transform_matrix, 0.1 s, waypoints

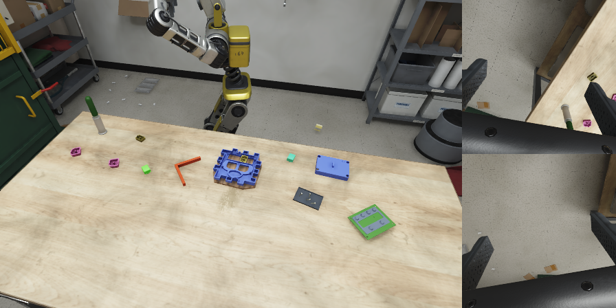R 303 -267 466, 0 0 -100, 0 100 0, 110. L 275 50 506, 0 0 -100, 0 100 0, 110. Base. Camera 1 1469 983, -1 -71 -71, -100 2 0
right matrix: -1.000 -0.002 -0.005 0.303 -0.002 1.000 0.000 -0.267 0.005 0.000 -1.000 0.466; gripper: 0.110
left matrix: -1.000 -0.002 0.004 0.275 -0.002 1.000 0.000 0.050 -0.004 0.000 -1.000 0.506; gripper: 0.110
base: 0.000 0.000 0.000

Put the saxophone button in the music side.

right matrix: -1.000 0.014 -0.004 0.302 0.014 1.000 0.002 -0.267 0.004 0.002 -1.000 0.467
left matrix: -1.000 0.008 0.004 0.275 0.008 1.000 0.000 0.050 -0.003 0.000 -1.000 0.507
base: 0.091 0.000 0.003
